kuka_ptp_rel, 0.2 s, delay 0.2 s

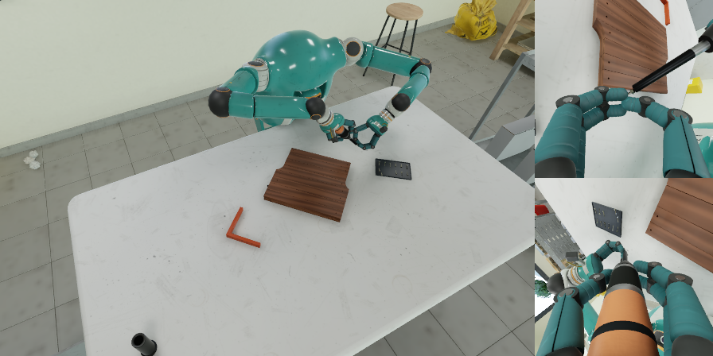R joints 127 75 -88 119 -55 45 -7, 445 -22 214, 0 66 -75, -39 -69 -61, 26, tips 0 -22 145, 12 21 146, -12 21 146. L joints 74 73 -46 122 -74 51 -72, 437 65 107, 1 -74 -67, -62 -53 58, 0, tips 0 6 128, 12 -4 129, -12 -3 129. Torso joints 375. Base. Camera 1151 -687 1065, -58 27 -77, 44 90 -1

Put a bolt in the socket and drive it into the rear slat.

R: PTP_REL {A1 0.08, A2 -0.49, A3 -0.20, A4 0.25, A5 -0.58, A6 -0.53, A7 0.76}
R: GRIP(11.1)
L: GRIP(0.5)
